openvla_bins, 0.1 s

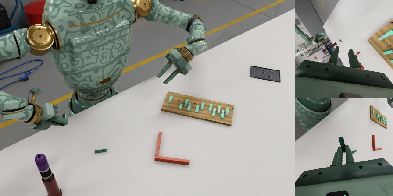R -316 91 1104, 53 28 80, 82 -42 -39, 11. L 67 -84 1251, -69 72 -1, 68 65 33, 30. Base. Camera 1704, 1 -73 -68

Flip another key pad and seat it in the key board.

143 118 131 127 132 110 18 119 128 117 122 111 142 70 128 128 128
